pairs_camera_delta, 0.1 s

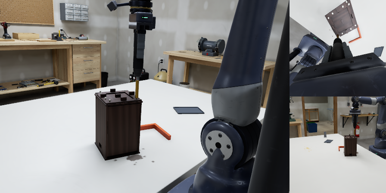R -19 -135 743, -5 96 29, -26 -29 92, 33. Base. Camera 436, 6 -96 -29

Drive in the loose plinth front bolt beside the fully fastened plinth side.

position x=-1 y=+4 z=+1 rotation rx=+0.0 ry=+0.0 rz=+0.0 grip=-33 | base forward=+0 left=+0 turn_left=+0.0
